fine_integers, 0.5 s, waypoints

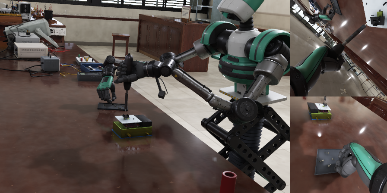R 584 -293 21, -27 20 -94, 69 72 -4, 1, tips 18 35 106, 19 59 108, 6 44 74, -10 40 66, -21 39 59. L 696 51 233, 99 -8 -11, 10 97 23, 0, tips 36 -62 103, 20 -36 70, 6 -35 70, -9 -30 67, -21 -28 66. Base. Camera 1105 1400 540, -37 -89 -26, -93 36 8
58376,-29281,2084,-10500,-26058,-1293,143,1772,3512,10593,1852,5941,10765,596,4369,7416,-976,4007,6618,-2140,3926,5932,69555,5104,23258,2655,16645,1160,0,3550,-6229,10311,1987,-3590,7020,552,-3451,7039,-884,-2980,6728,-2078,-2837,6613,0,0,0

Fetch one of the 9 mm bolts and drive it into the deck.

58350,-29286,2107,-10498,-26060,-1286,150,1771,3505,10594,1861,5906,10752,586,4346,7408,-983,4010,6554,-2128,3914,5913,69826,4708,23175,2663,16704,1156,0,3469,-6444,10191,1987,-4390,5720,506,-4438,5518,-1072,-3983,5046,-2271,-4025,4802,-1,-4,0
